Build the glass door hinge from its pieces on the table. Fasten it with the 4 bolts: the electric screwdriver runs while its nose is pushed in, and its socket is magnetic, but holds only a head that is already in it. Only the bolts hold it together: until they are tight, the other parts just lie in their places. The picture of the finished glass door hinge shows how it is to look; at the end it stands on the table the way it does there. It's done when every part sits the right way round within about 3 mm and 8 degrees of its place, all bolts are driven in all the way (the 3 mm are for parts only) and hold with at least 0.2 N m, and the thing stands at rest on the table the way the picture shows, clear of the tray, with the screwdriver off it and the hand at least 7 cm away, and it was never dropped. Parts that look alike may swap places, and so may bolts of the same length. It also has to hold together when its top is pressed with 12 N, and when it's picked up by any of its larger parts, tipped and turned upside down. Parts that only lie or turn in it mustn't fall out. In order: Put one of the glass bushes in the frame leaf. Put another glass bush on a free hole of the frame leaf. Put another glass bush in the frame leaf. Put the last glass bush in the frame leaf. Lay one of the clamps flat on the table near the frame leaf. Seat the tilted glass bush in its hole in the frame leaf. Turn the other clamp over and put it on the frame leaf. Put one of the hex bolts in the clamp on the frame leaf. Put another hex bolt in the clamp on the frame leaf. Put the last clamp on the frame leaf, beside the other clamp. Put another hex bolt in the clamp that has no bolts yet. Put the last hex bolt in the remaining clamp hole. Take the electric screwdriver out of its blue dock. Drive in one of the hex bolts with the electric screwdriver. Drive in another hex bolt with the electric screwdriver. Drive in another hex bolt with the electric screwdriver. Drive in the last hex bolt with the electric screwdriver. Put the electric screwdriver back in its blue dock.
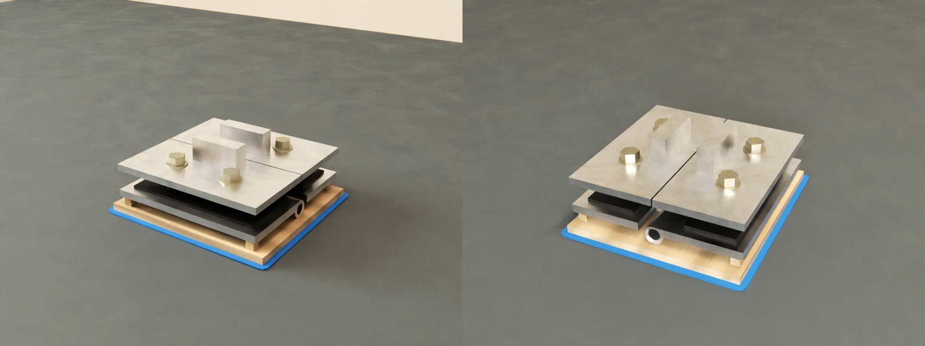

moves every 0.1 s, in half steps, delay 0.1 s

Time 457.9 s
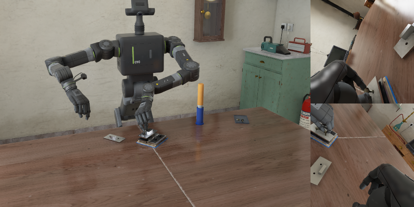C519 R413631579502600501576499435017t515524625i515569625m506544574r491540566l479539560e358584663 L486652590524587458548527583000t515463624i516441625m507456569r490459561l479460555e553597670

L503498507
L503496505502500498500
L502496502507500497500
L498496498513500494500e480474487
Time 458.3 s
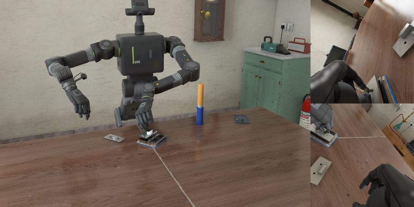C519 R413631579502600501576499435017t515524625i515569625m506544574r491540566l479539560e358584663 L487652590525588459548525584000t515463624i516441625m507456569r490459561l479460555e554597670

L495496495518500491500
L495496493520500489500
L499498496516500490500e473494490
L500496498
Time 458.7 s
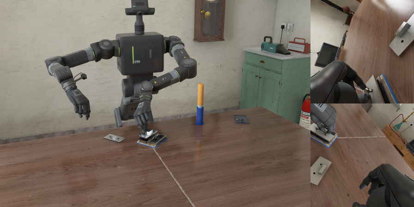C519 R413631579502600501576499435017t515524625i515569625m506544574r491540566l479539560e358583663 L486652589531590469549512586000t515463624i516442625m507456569r490459561l479460555e549592667

hold
hold
hold
hold
L500500502502500500500
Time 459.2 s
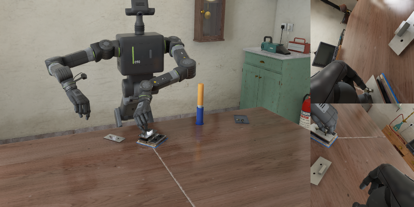C519 R413631579502600501576499435017t515524625i515569625m506544574r491540566l479539560e358584663 L486652589532590471550510586000t515463624i516442625m507456569r490459561l479460555e548593667

L498502500504500499500e488508500
L498502500505500497500
L500504500505500497500e484514502
L500502498505500497500
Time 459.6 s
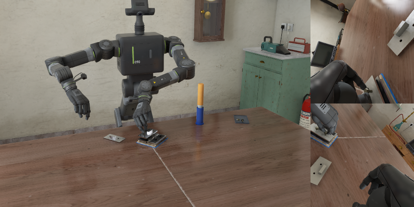C519 R413631579502600501576499435017t515524625i515569625m506544574r491540566l479539560e358584663 L486653589533590473550507586000t515463624i516442625m507456569r490459561l479460555e546594667

L500504498505500497500
hold
L502500502502500498500
L502498502t500498500i500502500
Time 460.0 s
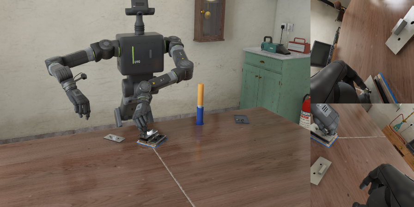C519 R413631579502600501576499435017t515524625i515569625m506544574r491540566l479539560e358584663 L485654588535590476550504587000t515463624i516442625m507456569r490459561l479460555e544595667

Lt500501500i500499500
hold
Lt500502500i500498500
Lt500502500i499497500
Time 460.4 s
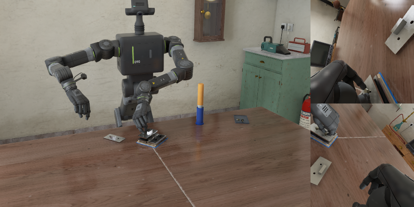C519 R413631579502600501576499435017t515524625i515569625m506544574r491540566l479539560e358584663 L486654588535590476550503587001t515464624i516441626m507456569r490459561l479460555e544595667

hold
Lt501502500i500499500m500500502r500500502l500500502
Lt500502500m500501503
Lt500502500m500501503r500500502l500500503
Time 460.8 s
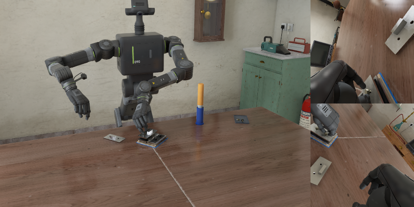C519 R413631579502600501576499435017t515524625i515569625m506544574r491540566l479539560e358584663 L485654588535590476550503587004t515466624i515438626m507456570r490459562l479460556e544595667

Lm500500502r500500502
L502496502m500500502r500500502
L502492502r500500502l500500501
L502488502m499499502
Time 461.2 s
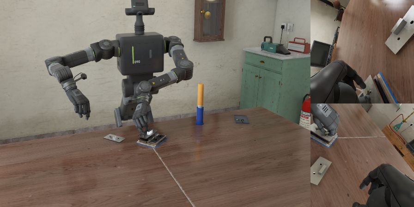C519 R413631579502600501576499435017t515524625i515569625m506544574r491540566l479539560e358584663 L486653588535590476550503587005t515468624i516438626m507457573r490459565l478460558e544594667

L500484502r500501501l500501501
L500478502
L502470502
L504466503t500501500i499499500
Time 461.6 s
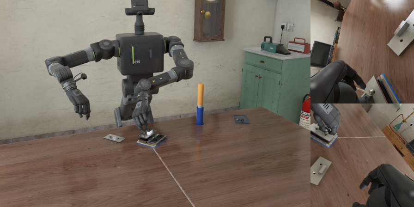C519 R413631579502600501576499435017t515524625i515569625m506544574r491540566l479539560e358584663 L485650588535590476550503587005t515468624i516438626m506456574r490460566l478461559e544593666

L504466501
L502470500l501500500
L502478502
L499486504
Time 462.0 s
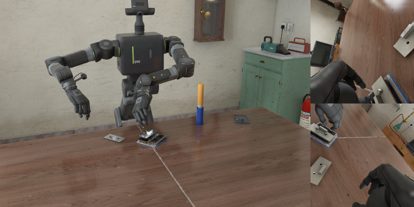C519 R413631579502600501576499435017t515524625i515569625m506544574r491540566l479539560e358584663 L486644588535590476550503587007t515469624i515438626m506456574r490460566l479461559e546590666

hold
hold
L502498502
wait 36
Rt500498500i500504501m500500502
Rt500488502i500512502m499501516
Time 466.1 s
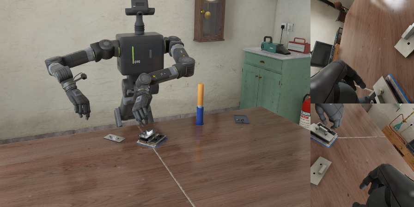C519 R413631579502600501576499435018t515524625i515570626m506544574r491540566l479539560e358584663 L486643588535590476550503587007t515469624i515438626m506456574r490460566l479461559e546590666

Rt500475501i504526501m498519539
Rt501473500i505527499m498547546
Rt500475497i506521497m500558532
Ri505512497m502539511
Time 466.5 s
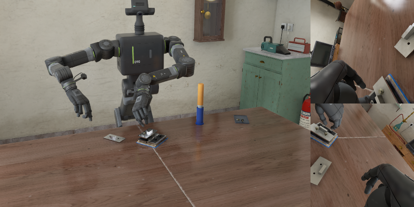C519 R413631579502600501576499435083t515495625i520601626m504585625r491540566l479539560e358584663 L486643588535590476550503587007t515469624i515438626m506456574r490460566l479461559e546590666

Rm502522501
hold
Rm500505500
hold
